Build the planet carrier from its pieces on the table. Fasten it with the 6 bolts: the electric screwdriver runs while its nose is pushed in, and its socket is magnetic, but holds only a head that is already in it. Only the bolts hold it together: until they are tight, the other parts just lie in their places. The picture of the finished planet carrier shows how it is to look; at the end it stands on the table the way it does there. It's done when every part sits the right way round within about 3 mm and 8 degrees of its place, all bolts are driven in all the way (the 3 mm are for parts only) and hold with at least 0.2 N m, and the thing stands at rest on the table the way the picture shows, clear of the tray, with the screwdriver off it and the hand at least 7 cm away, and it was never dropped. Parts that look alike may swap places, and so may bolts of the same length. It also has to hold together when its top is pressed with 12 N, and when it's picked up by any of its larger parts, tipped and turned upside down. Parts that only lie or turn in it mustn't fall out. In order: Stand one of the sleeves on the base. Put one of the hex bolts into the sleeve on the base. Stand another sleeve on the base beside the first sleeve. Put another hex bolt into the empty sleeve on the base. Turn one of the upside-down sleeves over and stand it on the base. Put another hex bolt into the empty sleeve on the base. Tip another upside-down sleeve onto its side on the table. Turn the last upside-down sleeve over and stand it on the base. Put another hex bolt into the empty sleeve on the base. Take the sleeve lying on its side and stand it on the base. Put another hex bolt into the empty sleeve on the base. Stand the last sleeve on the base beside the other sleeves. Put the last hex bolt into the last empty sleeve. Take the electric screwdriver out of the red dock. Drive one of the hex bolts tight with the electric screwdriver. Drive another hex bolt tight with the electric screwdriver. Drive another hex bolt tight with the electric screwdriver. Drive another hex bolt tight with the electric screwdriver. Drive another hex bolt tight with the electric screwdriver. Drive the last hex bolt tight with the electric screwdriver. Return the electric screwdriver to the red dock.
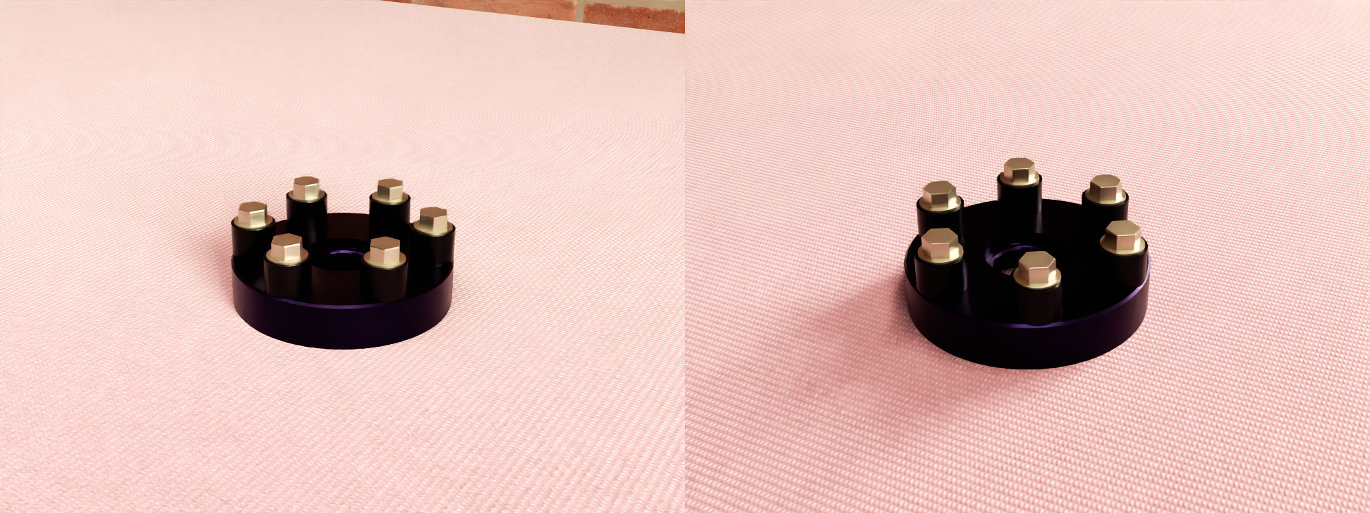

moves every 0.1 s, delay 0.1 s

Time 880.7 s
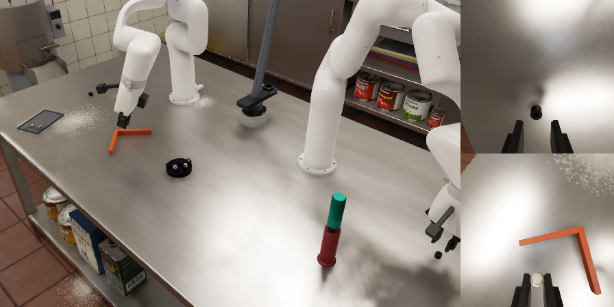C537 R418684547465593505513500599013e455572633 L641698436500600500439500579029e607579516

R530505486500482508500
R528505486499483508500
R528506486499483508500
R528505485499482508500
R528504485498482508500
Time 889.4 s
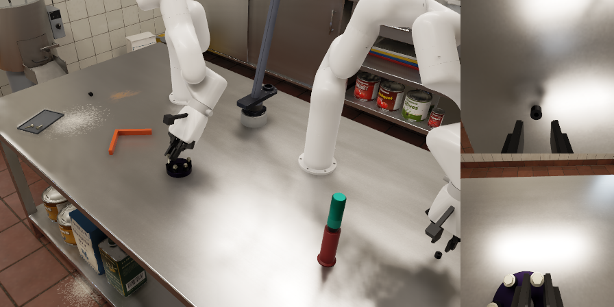C537 R459698522450570450429500571013e449578611 L641698436500600500439500579029e607579516

R498502499
R499502500
R500503501
hold
R500502501
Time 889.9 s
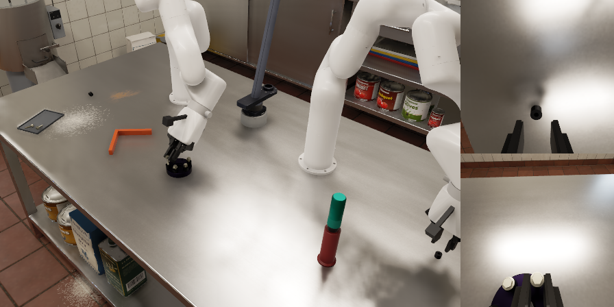C537 R458699522450570450429500571013e448579610 L641698436500600500439500579029e607579516

hold
R500502500
R500502499
R499502499
R500502499
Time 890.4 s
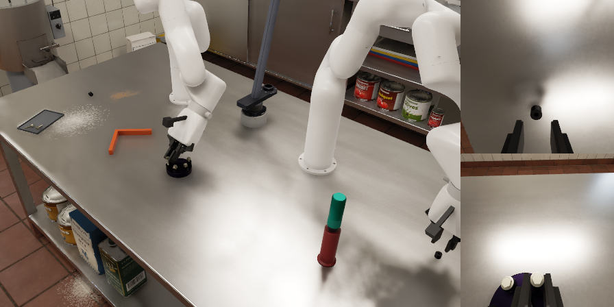C537 R458700522450570450429500571013e448579609 L641698436500600500439500579029e607579516

R500504499
R501505500
R500505500
R501505500
hold
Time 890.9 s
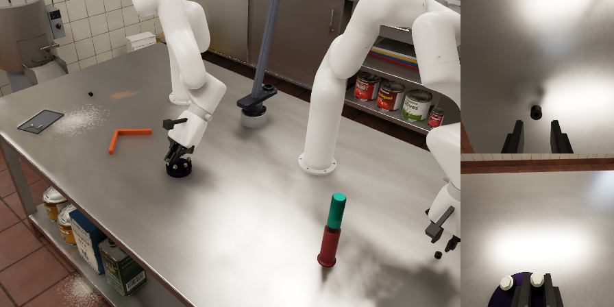C537 R458702522450570450429500571013e447581607 L641698436500600500439500579029e607579516

hold
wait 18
R500500500500500500514
R500500500500500500505
hold
hold
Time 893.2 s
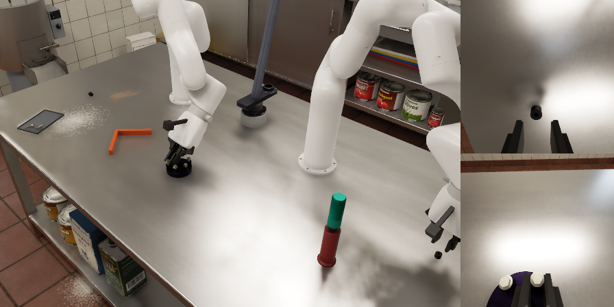C537 R458703522450570450429500571014e447581607 L641698436500600500439500579029e607579516

R500498500
R500491499
R499482499
R496475502499502500500
R491473509499505501500
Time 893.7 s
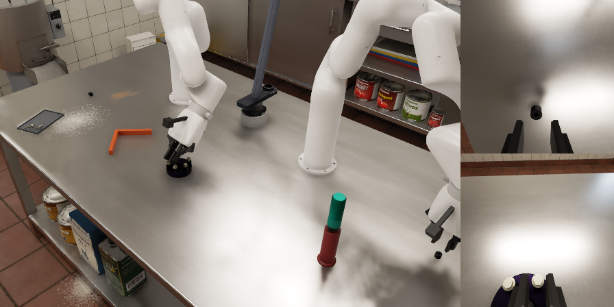C537 R458699521450570450429500571018e448579610 L641698436500600500439500579029e607579516

R482475521499509501504
R473480532499513502500
R465485540499517502500
R465489543499519502500
R463490546499520502500
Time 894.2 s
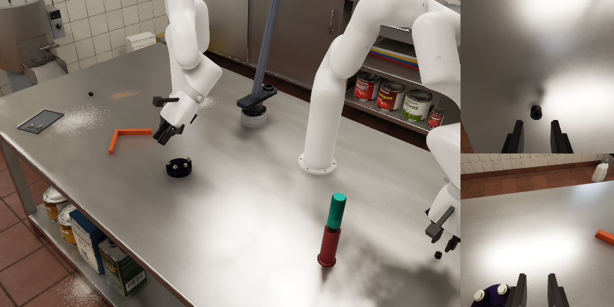C537 R448687533440568458443500582022e457573628 L641698436500600500439500579029e607579516

R463491548499520503500
R463493545500519503500
R462495546500520503504
R462495545500520503500
R462496545500520503500
